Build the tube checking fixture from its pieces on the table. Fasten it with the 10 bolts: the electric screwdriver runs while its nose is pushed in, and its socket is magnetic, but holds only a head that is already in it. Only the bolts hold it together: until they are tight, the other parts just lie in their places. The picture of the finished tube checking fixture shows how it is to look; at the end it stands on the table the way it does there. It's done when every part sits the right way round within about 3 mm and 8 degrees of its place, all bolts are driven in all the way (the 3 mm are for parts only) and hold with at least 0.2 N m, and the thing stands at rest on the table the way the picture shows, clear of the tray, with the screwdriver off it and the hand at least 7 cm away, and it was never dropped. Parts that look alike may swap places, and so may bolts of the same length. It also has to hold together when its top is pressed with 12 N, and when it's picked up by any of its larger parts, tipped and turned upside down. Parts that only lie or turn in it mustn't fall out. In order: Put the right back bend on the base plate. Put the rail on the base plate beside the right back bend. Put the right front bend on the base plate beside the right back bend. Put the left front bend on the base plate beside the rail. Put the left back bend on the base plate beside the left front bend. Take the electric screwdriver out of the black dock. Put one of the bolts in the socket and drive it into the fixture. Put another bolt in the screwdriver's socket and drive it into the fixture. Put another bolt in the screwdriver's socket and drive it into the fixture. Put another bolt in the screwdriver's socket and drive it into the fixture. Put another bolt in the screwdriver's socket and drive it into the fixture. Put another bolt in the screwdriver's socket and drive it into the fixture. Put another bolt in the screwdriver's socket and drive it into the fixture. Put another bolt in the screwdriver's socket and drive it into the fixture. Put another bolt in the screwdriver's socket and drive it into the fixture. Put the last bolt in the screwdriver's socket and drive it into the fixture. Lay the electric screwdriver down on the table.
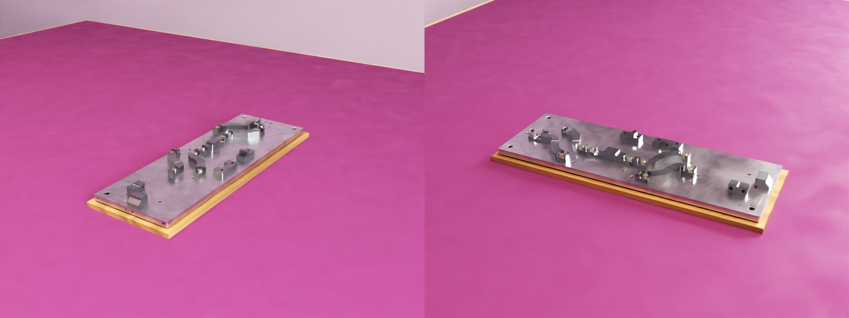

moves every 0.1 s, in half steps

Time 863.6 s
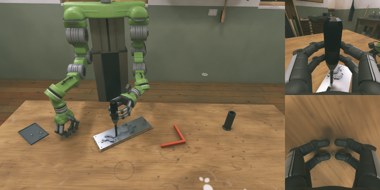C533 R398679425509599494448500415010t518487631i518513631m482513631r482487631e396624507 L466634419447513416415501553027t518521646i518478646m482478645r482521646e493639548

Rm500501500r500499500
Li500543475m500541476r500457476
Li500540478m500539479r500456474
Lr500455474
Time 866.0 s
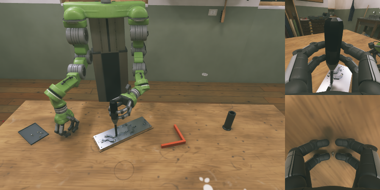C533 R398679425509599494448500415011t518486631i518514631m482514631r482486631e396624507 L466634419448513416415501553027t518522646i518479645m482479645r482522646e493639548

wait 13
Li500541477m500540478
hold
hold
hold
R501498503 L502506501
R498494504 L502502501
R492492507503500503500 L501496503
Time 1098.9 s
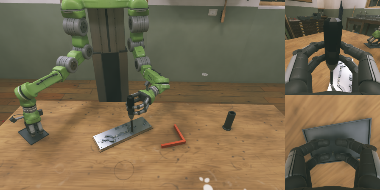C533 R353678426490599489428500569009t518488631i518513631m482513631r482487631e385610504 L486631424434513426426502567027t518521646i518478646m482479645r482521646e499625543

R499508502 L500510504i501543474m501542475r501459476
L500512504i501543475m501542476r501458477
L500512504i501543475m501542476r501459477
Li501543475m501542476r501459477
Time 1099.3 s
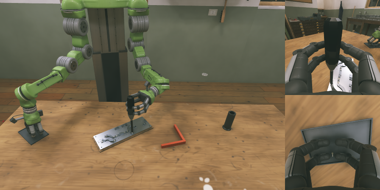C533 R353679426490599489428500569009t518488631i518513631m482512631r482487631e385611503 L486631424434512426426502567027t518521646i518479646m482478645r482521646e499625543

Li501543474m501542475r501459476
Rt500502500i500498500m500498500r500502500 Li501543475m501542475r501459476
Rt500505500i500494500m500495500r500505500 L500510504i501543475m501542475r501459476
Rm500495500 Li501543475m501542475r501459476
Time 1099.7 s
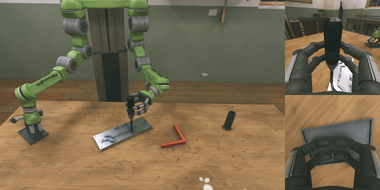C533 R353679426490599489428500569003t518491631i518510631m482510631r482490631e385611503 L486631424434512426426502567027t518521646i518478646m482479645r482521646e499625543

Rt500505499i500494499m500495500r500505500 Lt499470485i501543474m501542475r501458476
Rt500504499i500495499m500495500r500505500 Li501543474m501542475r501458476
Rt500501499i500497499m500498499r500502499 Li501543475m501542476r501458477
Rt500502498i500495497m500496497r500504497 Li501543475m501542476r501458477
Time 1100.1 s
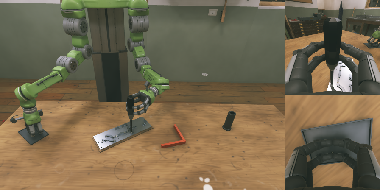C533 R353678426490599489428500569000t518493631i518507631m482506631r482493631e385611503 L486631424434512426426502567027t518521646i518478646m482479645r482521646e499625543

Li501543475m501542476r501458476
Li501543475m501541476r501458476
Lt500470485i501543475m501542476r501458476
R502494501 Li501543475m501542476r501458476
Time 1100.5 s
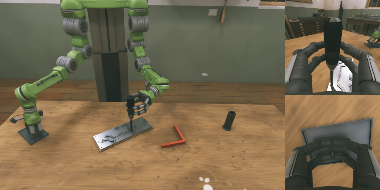C533 R353679426490599489428500569000t518494630i518506630m482506630r482493630e385611503 L486631424434512426426502567027t518521646i518478646m482479645r482521646e499625543

R502490501 Li501543475m501542476r501458476
R502486501 Li501543475m501542476r501458476
R502488501 Li501543475m501542476r501458476
R502490501 Li501543475m501541476r501458476
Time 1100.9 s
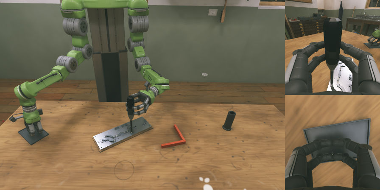C533 R353676426490599489428500569000t518494630i518506630m482506630r482493630e385610504 L486631424434512426426502567027t518521646i518478646m482479645r482521646e499625543

Li501543475m501541476r501458476
Li501543475m501542476r501458476
R499498502 Li501543475m501542476r501458476
Li501543475m501541476r501458476
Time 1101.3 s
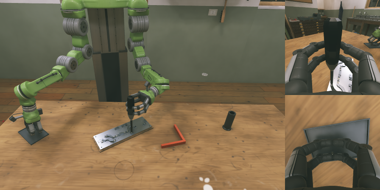C533 R353676426490599489428500569000t518494630i518506630m482506630r482493630e385610504 L486631424434512426426502567027t518521646i518479646m482479645r482521646e499625543

Li501543475m501542476r501458476
Li501543475m501542476r501458476
Li501543475m501542476r501458476
Li501543475m501542476r501458476
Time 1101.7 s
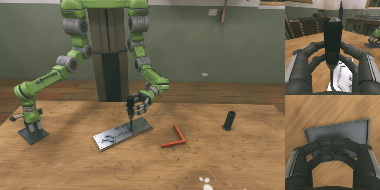C533 R353676426490599489428500569000t518494630i518506630m482506630r482493630e385610503 L486631424434512426426502567027t518521646i518478646m482479645r482521646e499625543

L501508503i501543475m501542476r501458476
L501504503i501543475m501541476r501458476
L501500503i501543475m501542476r501458476
L500494504i501543475m501542476r501458476
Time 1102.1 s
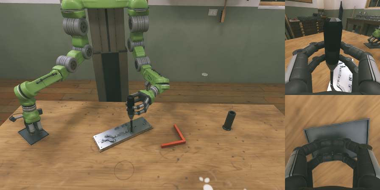C533 R353676426490599489428500569000t518494630i518506630m482506630r482493630e385610503 L486631424434513426426502567027t518521646i518478646m482479645r482521646e499625543

L500492504i501543475m501542476r501458476
L501490503i501543475m501542476r501458476
L501488503i501543475m501542476r501458476
Li501543475m501542476r501458476
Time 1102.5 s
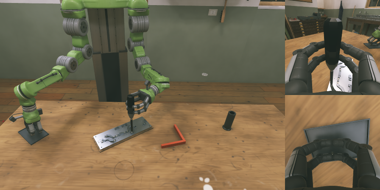C533 R353676425490599489428500569000t518494630i518506630m482506630r482493630e385610504 L486630424434513426426502567027t518521646i518479646m482479645r482521646e499625543

Li501543475m501542476r501458476
Li501543475m501542476r501458476
Li501543475m501542476r501458476
Li501543475m501542476r501458476
Li501543475m501542476r501458476
Li501543475m501542476r501458476
Li501543475m501542476r501458476
Li501543475m501542476r501458476
Li501543475m501542476r501458476
Li501543475m501542476r501458476
Li501543475m501542476r501458476
Li501543475m501542476r501458476
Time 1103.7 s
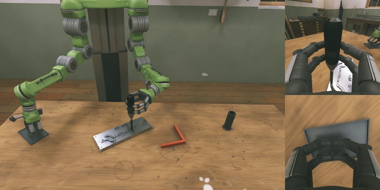C533 R353676426490599489428500569000t518494630i518506630m482506630r482493630e385610504 L486629424434513426426502567027t518521646i518479646m482479645r482521646e499625543

Li501543475m501542476r501458476
Li501543475m501542476r501458476
Lm501542476r501458476
Lm501542476r501458476
Lm501542476r501458476
Lm501542476r501458476
Lm501542476r501458476
Lm501542476r501458476
Lr501458476
Lr501458476
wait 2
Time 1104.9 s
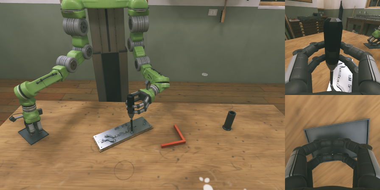C533 R353676426490599489428500569000t518494630i518506630m482506630r482493630e385610504 L486629424434513426426502567027t518521646i518479646m482479645r482521646e499625543

hold
hold
hold
hold
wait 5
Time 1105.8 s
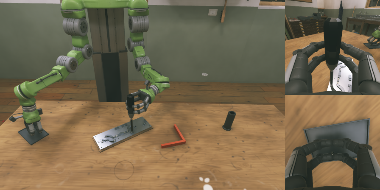C533 R353676426490599489428500569000t518494630i518506630m482506630r482493630e385610504 L486629424434513426426502567027t518521646i518479646m482479645r482521646e499625543

hold
hold
Lt501470485
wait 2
Lt500470485
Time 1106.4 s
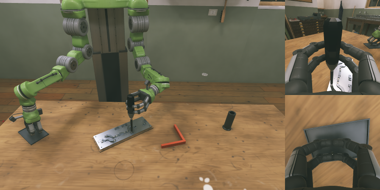C533 R353676426490599489428500569000t518494630i518506630m482506630r482493630e385610504 L486629424434513426426502567027t519521646i518478646m482479645r482521646e499625543

Li500543476
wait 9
Lr500458475
hold
hold
hold
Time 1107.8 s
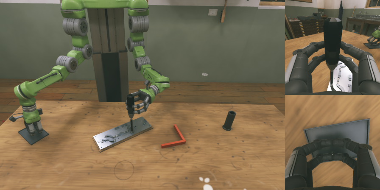C533 R353676426490599489428500569000t518494630i518506630m482506630r482493630e385610504 L486629424434513426426502567027t518521646i518478646m482479645r482521646e499625543

hold
hold
Lm500541477
hold
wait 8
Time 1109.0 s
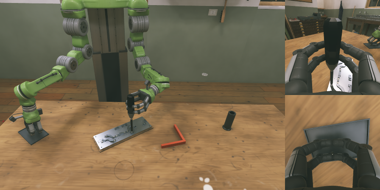C533 R353676426490599489428500569000t518494630i518506630m482506630r482493630e385610504 L486630424434513426426502567027t518521646i518478646m482479645r482521646e499625543

hold
hold
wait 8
L501500503
L501502503
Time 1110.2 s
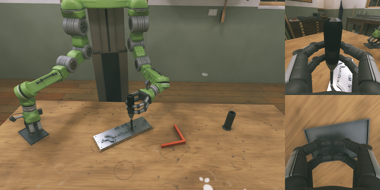C533 R353676426490599489428500569000t518494630i518506630m482506630r482493630e385610504 L486630424434513426426502567027t518521646i518478646m482479645r482521646e499625543

L501506503
L501508503
L501508503
L501510503
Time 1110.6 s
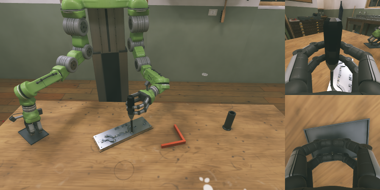C533 R353676426490599489428500569000t518494630i518506630m482506630r482493630e385610504 L486631425434513426426502567027t518521646i518478646m482479645r482521646e499625543

L501508503
L501502503
L501502503
hold
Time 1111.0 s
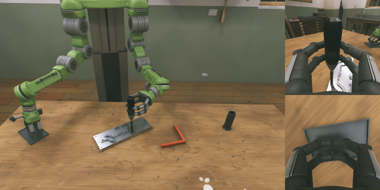C533 R353676426490599489428500569000t518494630i518506630m482506630r482493630e385610504 L486632424434513426426502567027t518521646i518478646m482479645r482521646e499625543

hold
hold
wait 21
R502494501 L501504503
R500488500 L501506503
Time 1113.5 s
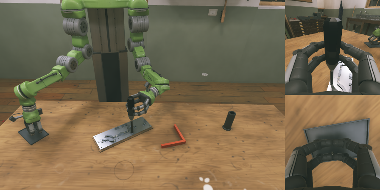C533 R353676426490599489428500569000t518494630i518506630m482506630r482493630e385609504 L486633424434513426426502567027t518521646i518478646m482479645r482521646e499626543

R502484501500498500500 L501508503
R505480502500494500500 L499510502
R512480503503488499500 L499510502
R516480503503484499500 L501510503
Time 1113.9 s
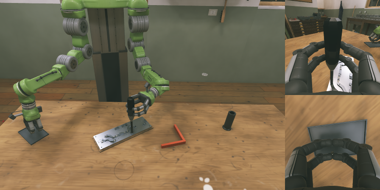C533 R354672426491599489424500565000t518494630i518506630m482506630r482493630e385608504 L486633424434513426426502567027t518521646i518478646m482479645r482521646e499626543

R519482502503478499500 L501510503i501542476
R523486504503474499500
R528490502503470499500 L499510502
R531496503504466500500
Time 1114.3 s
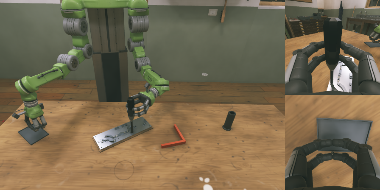C533 R358669426493599489413499550000t518494630i518506630m482506630r482493630e386607505 L486633424434513426426502567027t519521646i518478646m482479645r482521646e499626543

R534500502504464500500
R534500502503462499500
R532498502503462499500 L501510503t500469484
R533496500503464499500
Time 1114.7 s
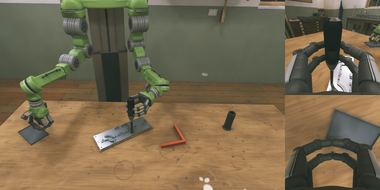C533 R365669426496599490403498524000t518494630i518506630m482506630r482493630e388608506 L486634424434513426426502567027t519521646i518478646m482479645r482521646e499626543

R534498502503464499500 Lm501541477
R533500504503464499500 Lm501541477
R533500504501464498500 Lm501541477
R531498503501462498500 Lm501541477
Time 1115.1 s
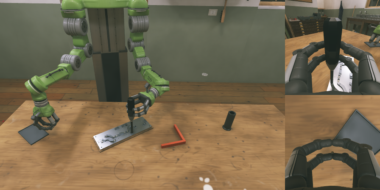C533 R373669426499600491400498496000t518494630i518506630m482506630r482493630e390608507 L486634424434513426426502567027t519521646i518478646m482479645r482521646e499626543

R532498502501462498500 L501508503m501541477
R532498502501464498500 Lm501541477
R534500502501464498500 L499510502i501543476m501541477r501457474
R534500502501464498500e507510499 Li501543476m501541477r501457474
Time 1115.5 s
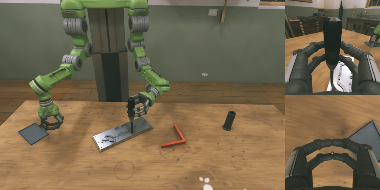C533 R380669426502600492405499468000t518494630i518506630m482506630r482493630e392609507 L486634424434513426426502567027t519521646i518478646m482479645r482521646e499626542

R532500502501464498500 Li501543476m501541477r501457474e501494498
R532498502501464498500e507506499 Li501543476m501541477r501458474
R532498502499464497500 Li501543476m501541477r501458474
R531502503499462497500 L499510502i501543476m501541477r501458474
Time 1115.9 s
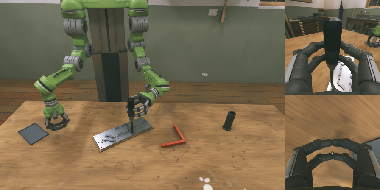C533 R387669426505600493417500444000t518494630i518506630m482506630r482493630e393611507 L486634424434513426426502567027t519520646i518478646m482479645r482521645e499626542

R530498501498464499500 Li501543476m501541477r501458475
R530502503498466499500 Li501543476r501458475
R527508504499468497500 Li501543476r501458475
R525516503499470497500 Li501543476r501458475
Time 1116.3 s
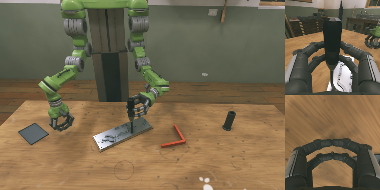C533 R394670425508599493435500424000t518494630i518506630m482506630r482493630e395612508 L486634424434513426426502567027t519520646i518478646m482479645r482521645e499626542

R522520501498476499500 Li501543476r501458475
R516522503500482500500 Li501543476r501458475
R511524501500488500500 Li501543476r501458475
R506526501498494499500 Li501543476r501458475
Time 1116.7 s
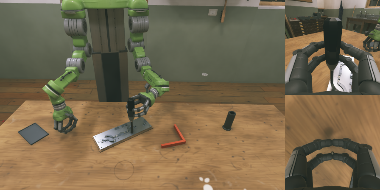C533 R398675425509599495447500415000t518494630i518506630m482506630r482493630e395614508 L486634424434513426426502567027t519521646i518478645m482479645r482521646e499626543

R504522502 Li501542477m501540479r501457474
R501518503 Li501542476m501540478r501457474
R502510501 Li501543476m501541477r501457474
R502506501500500500500 Li501543476m501541477r501458474
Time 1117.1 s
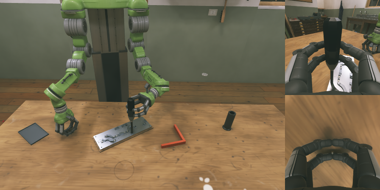C533 R398679425509599494447500415000t518494630i518506630m482506630r482493630e396616508 L486634424434513426426502567027t519521646i518478646m482479645r482521646e499626542

Li501543476m501541477r501458474
Li501543476m501541478r501458475
R499500502t500500499i500498499m500498499r500502499 Li501543476m501541478r501458475
Rt500497500i500502500m500502500r500498500 Li501543476m501541478r501458475
Rt500494500i500507500m500506500r500495500 Li501543476m501541477r501458475
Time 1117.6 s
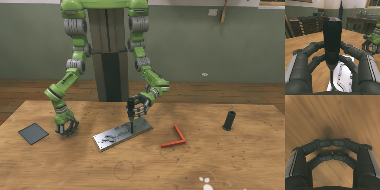C533 R398679425509599494448500415000t518492630i518507630m482507630r482492630e396616508 L486634424434513426426502567027t519520646i518478646m482478645r482521645e499626542

Rt500494501m500507501r500494501 Li501543476m501541477r501458475
Lt499470485i501543476m501541477r501458475
Rt500498500 Li501543476m501541477r501458475
Li501543476m501541477r501458475
Rr500499500 Li501543476m501541477r501458475
Ri500501500 L501508503i501543476m501541477r501458475
Li501543476m501541477r501458475
